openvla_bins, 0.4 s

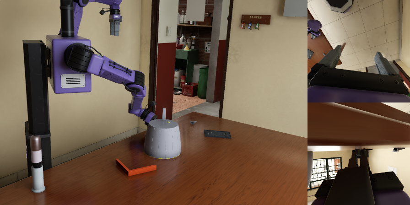R 67 144 1786, 84 53 -7, 16 -12 98, 11. L -256 -448 2023, -4 97 25, -39 -25 89, 94. Base. Camera 619, 4 -97 -26

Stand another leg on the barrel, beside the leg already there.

128 123 126 128 128 128 23 128 128 128 128 128 128 255 128 128 128
